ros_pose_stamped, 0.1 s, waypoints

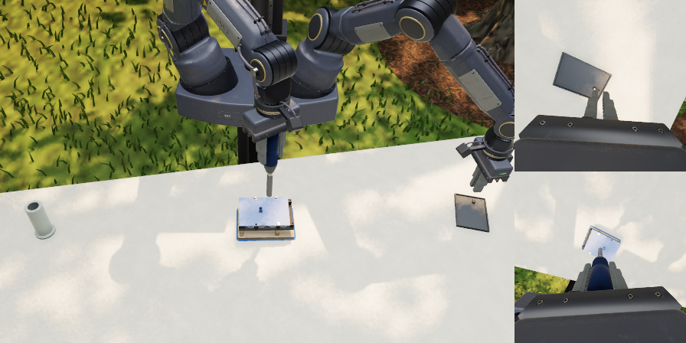R 474 49 240, -1 0 -100, 57 -82 0, 32. L 363 575 62, -7 1 -100, -98 -16 7, 9. Base. Camera 1233 56 920, -72 -3 -69, -5 100 0
right_pose: {position: {x: 0.4743, y: 0.0492, z: 0.2404}, orientation: {x: -0.954, y: -0.300, z: 0.003, w: 0.000}}
right_gripper: {position: 0.0325}
left_pose: {position: {x: 0.3634, y: 0.5747, z: 0.0624}, orientation: {x: 0.762, y: -0.646, z: -0.030, w: 0.020}}
left_gripper: {position: 0.0087}
base: {forward: 0.0000, left: 0.0000, turn_left: 0.000}

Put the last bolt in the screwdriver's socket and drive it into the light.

right_pose: {position: {x: 0.4736, y: 0.0492, z: 0.2414}, orientation: {x: -0.953, y: -0.302, z: 0.004, w: 0.001}}
right_gripper: {position: 0.0000}
left_pose: {position: {x: 0.3584, y: 0.5829, z: 0.0579}, orientation: {x: 0.868, y: -0.492, z: -0.064, w: 0.020}}
left_gripper: {position: 0.0093}
base: {forward: 0.0000, left: -0.0006, turn_left: 0.000}
